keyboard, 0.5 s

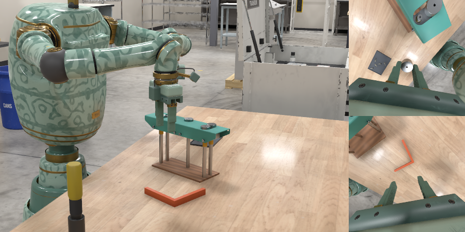R -21 399 1375, 0 100 0, 50 0 -87, 56. L -14 425 1827, 0 100 1, -100 0 1, 30. Base. Camera 635, 0 26 97, 100 -1 0

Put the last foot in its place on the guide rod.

R> a62 r13 s90 e1 L> a4 r16 s94 e22 x10
